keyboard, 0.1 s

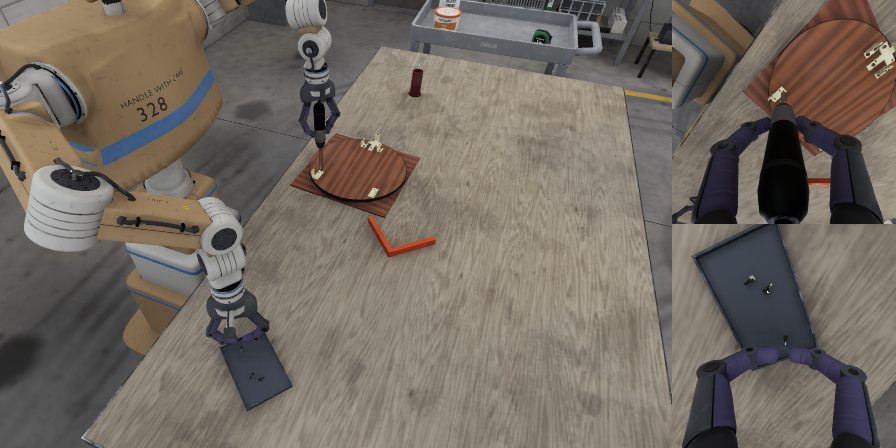R -189 799 443, 2 99 -13, -99 0 -12, 9, tips 0 -13 130, 0 12 130. L -38 658 1002, 3 100 -3, 92 -2 40, 23, tips 0 20 146, 0 -20 146. Base. Camera 824, 1 71 70, 100 -1 0

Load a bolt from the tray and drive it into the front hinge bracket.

L> f2 x14
